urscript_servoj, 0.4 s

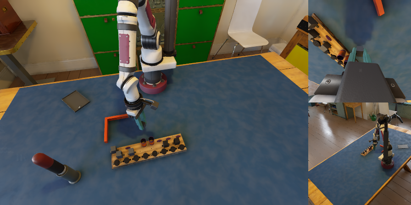R joints 23 29 125 10 29 80, 313 -101 59, 8 10 -99, -81 58 0, 20. Camera 654 -95 614, -63 9 -77, 18 98 -3
servoj([0.4056, 0.4988, 2.1903, 0.1702, 0.5055, 1.3878])
rq_move(193)

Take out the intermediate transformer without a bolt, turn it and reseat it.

servoj([0.3661, 0.4586, 2.0756, 0.0487, 0.6308, 1.7893])
rq_move(253)
